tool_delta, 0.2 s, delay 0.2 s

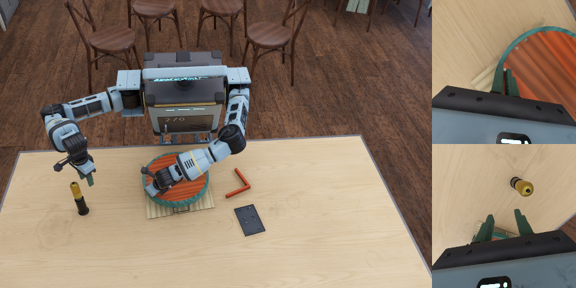R -492 1248 1008, 0 100 1, -77 0 64, 44. L -246 1398 1075, -36 86 36, 65 -4 76, 6. Base. Camera 1495, 2 71 70, 100 -3 0

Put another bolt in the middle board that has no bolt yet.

R500500500 L500500502500500500494 B500500500
